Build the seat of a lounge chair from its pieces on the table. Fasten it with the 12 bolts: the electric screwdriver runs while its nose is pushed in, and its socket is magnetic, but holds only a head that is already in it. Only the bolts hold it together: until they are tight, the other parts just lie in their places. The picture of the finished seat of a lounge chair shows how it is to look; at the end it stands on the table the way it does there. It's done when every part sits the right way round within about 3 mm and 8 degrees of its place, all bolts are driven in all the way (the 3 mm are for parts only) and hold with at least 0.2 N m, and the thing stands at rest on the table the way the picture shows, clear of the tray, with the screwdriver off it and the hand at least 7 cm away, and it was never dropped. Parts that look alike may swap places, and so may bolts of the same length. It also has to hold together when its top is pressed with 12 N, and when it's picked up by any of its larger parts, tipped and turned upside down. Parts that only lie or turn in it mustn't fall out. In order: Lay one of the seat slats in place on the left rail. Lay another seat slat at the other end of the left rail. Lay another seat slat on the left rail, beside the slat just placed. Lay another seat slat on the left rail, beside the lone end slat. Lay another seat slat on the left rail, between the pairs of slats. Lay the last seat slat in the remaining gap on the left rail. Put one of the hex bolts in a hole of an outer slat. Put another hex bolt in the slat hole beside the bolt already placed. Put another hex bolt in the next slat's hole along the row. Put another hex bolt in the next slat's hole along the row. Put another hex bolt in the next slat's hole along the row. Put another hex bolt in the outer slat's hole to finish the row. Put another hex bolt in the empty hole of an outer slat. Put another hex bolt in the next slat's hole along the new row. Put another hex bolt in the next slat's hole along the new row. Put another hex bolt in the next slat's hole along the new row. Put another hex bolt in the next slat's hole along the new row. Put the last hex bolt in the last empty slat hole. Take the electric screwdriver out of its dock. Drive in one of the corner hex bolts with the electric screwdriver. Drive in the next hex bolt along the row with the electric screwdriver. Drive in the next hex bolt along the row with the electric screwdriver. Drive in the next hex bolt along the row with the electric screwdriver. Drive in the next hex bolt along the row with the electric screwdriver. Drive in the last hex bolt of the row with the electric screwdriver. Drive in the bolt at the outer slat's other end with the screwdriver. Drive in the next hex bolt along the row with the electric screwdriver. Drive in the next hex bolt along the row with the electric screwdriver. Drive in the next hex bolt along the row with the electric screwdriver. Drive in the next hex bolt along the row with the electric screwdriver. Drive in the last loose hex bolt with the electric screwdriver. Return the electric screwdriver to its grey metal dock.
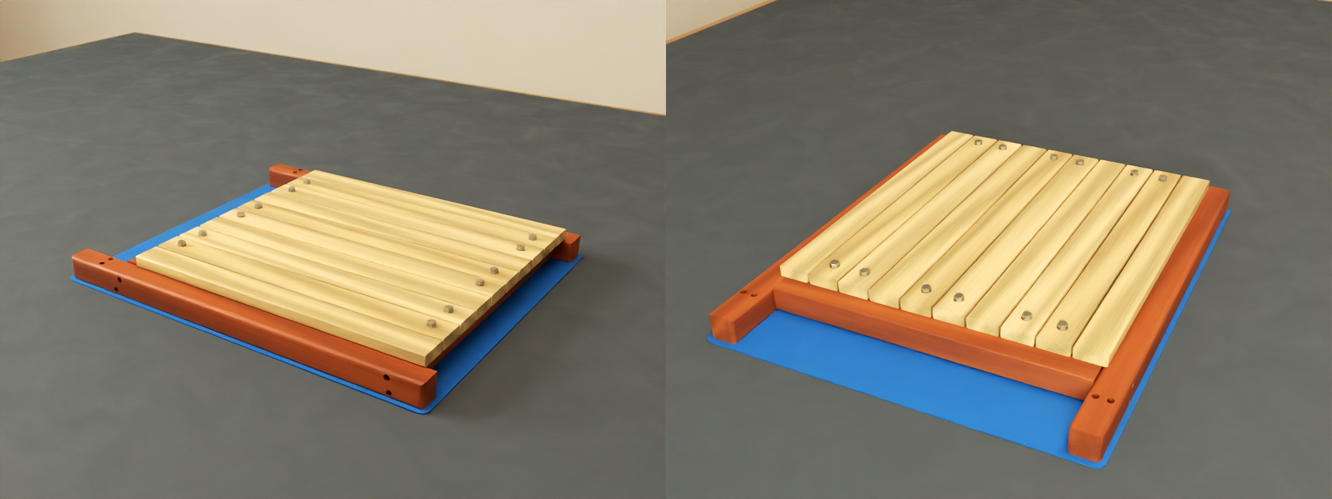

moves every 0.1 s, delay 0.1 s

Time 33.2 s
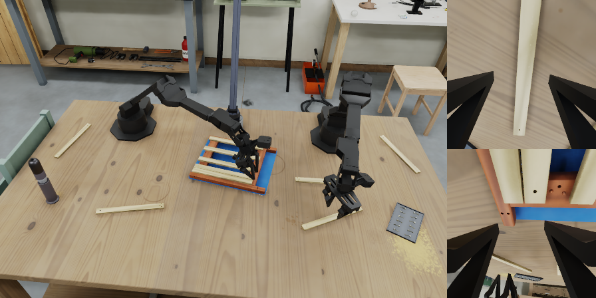C541 R528735480538588470528521594047 L593737438502600497470504595056

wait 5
L500494497
L501499498499500501500
L503506500499500501487
L505514503500500501500
L507518504500500500488
L507519503500501500500
R506467499497500495500 L506516502500501500496
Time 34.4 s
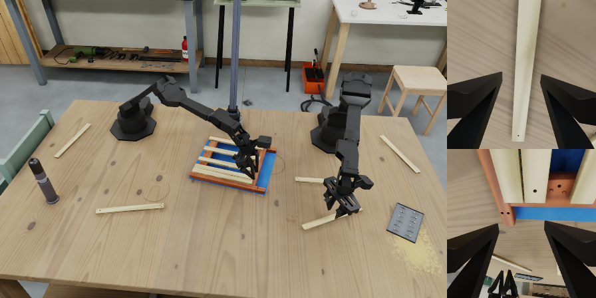C541 R528735480538588470528521594047 L593742439502600497470503595038

L504511500
L504506499
L503502498
hold
hold
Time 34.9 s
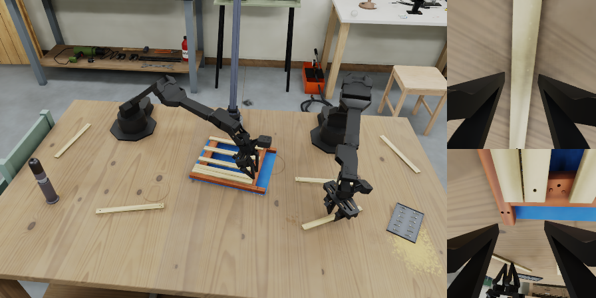C541 R528735480537588470528521594047 L594747440502600498471502596034

L502497498499500501479
hold
hold
hold
hold
